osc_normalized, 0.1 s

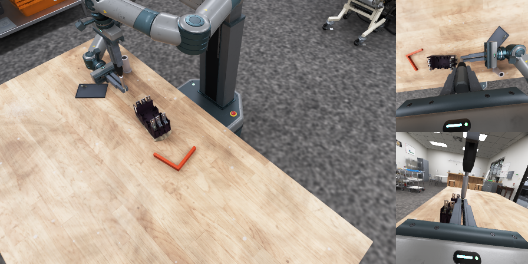R 602 84 151, 0 100 -1, 100 0 0, 6. L 601 90 310, -2 0 -100, 0 -100 0, 29. Base. Camera 1005 968 1083, -41 -42 -81, -72 70 0

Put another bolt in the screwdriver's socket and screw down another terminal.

[-0.002, -0.005, -0.001, 0.000, 0.000, 0.000, 0.89, 0.000, -0.001, 0.002, 0.000, 0.000, 0.000, 1.00, 0.000, 0.000, 0.000]
